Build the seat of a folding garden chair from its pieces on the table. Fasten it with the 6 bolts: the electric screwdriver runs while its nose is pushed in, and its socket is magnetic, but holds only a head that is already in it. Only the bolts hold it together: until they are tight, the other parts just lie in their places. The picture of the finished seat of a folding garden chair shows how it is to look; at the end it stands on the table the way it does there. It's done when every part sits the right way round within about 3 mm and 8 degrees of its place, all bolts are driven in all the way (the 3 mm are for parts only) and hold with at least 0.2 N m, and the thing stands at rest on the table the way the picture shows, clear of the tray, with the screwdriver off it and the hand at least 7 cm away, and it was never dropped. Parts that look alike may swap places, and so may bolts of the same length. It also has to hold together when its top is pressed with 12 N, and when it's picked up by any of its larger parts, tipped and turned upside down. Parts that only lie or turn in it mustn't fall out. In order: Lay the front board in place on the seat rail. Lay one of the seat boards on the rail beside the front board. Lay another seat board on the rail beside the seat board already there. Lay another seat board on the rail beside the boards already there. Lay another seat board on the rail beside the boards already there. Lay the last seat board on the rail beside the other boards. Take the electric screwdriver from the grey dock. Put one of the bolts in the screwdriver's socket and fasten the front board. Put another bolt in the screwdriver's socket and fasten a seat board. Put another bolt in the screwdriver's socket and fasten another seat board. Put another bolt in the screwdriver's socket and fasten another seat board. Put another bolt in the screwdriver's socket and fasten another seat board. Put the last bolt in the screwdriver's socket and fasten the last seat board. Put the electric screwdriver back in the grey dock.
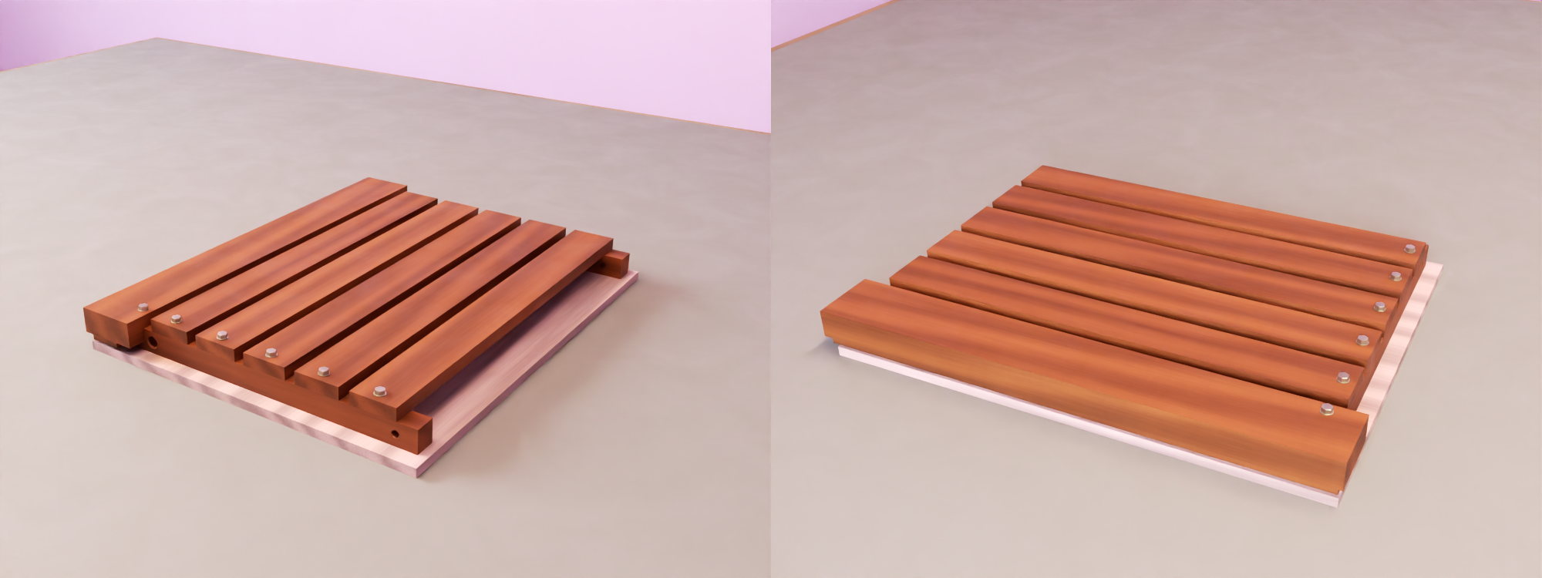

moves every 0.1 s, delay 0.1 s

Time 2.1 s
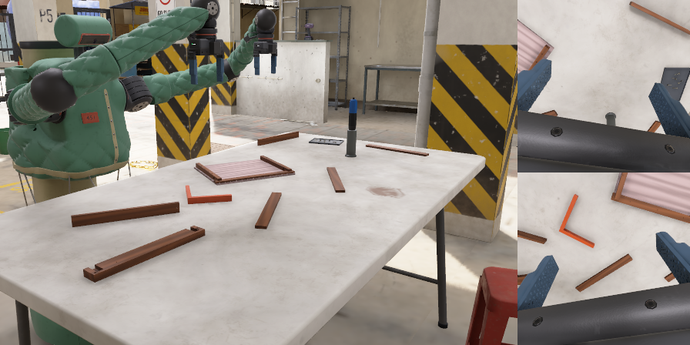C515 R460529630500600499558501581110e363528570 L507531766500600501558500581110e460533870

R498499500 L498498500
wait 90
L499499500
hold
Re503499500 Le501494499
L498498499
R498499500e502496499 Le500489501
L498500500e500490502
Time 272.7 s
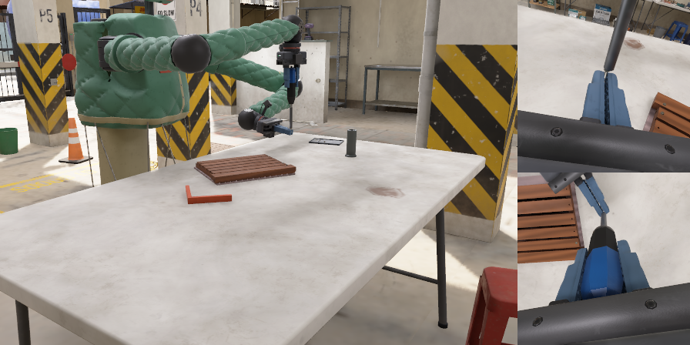C515 R531540713500600499582500557031e447505621 L531585714578514439439501421002e538553859

hold
L499498499
hold
R499498501500508500500 L499498500
R499498501500524500500
R499498501500537500500 L499497501
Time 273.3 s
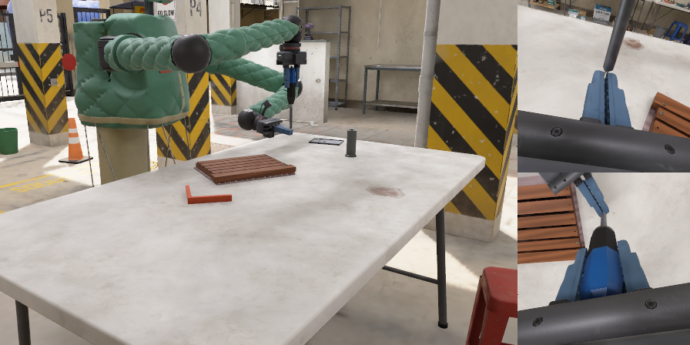C515 R531540713500600499584501554031e447505621 L531585714578513439439501421002e538553859

R499498500500542500500
R499498500500543499500
R499499500500542499500
R499499500500542500500
R499499500500543500500
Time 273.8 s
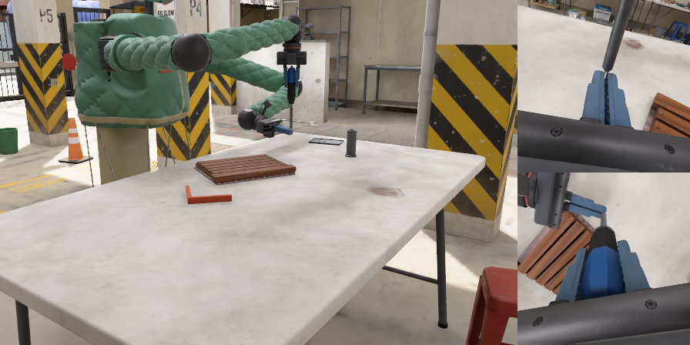C515 R531540713500600500599500483031e447505621 L531585714578514439439501421002e538553859

R499499501500543500500e502498502
R498499501500543500500
R498499501500535500500
R499498500500518500500
hold
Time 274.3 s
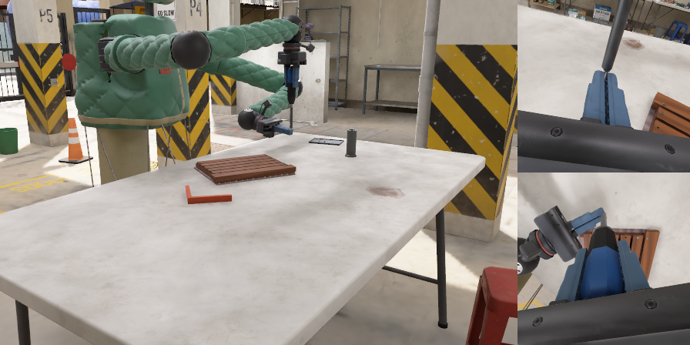C515 R531540714500600500561500421031e447503621 L531585714578514439439501421001e538553859

R499499500500501500500
hold
hold
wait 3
R498499500500497500500 L498499500
R498499500500482500500
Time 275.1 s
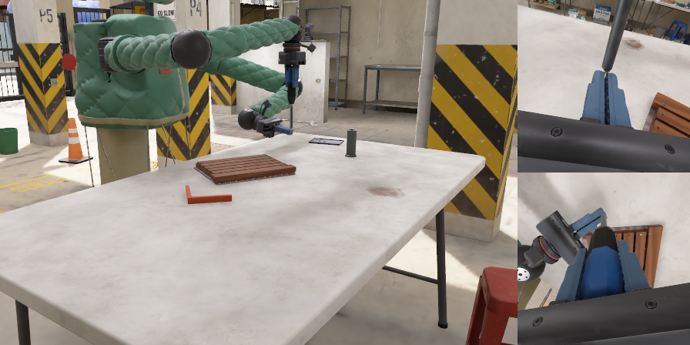C515 R531540714499600500557500418031e447503621 L531585714578514439439501421002e538553859

R499499499500467500500 L499498500
R499498499500459500500
R499498500501457500500
R498498500500457500500
R498498500500458500500e502504501
